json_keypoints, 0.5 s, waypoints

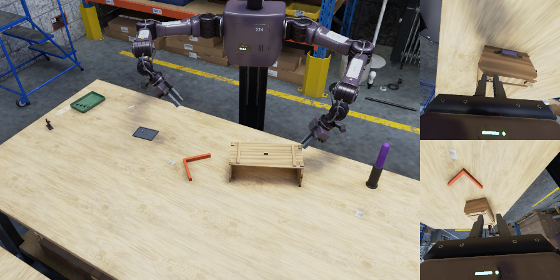R 484 -289 266, 6 64 -76, -100 9 0, 29. L 541 275 132, 9 -55 -83, 98 18 -1, 14. Base. Camera 1763 127 1189, -74 -16 -65, -18 98 -4
{"right": {"points": [477.2, -365.6, 357.9, 508.7, -290.8, 266.3, 460.1, -286.4, 266.1]}, "left": {"points": [529.7, 340.6, 231.7, 557.5, 278.2, 131.6, 524.0, 272.0, 132.0]}, "base": [0.0, 0.0, 0.000]}

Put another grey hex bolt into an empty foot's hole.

{"right": {"points": [477.8, -373.3, 350.6, 506.9, -297.9, 258.2, 455.1, -297.7, 256.6]}, "left": {"points": [529.5, 341.0, 239.2, 557.7, 277.8, 139.7, 524.3, 271.6, 140.0]}, "base": [0.0, 0.3, 0.000]}
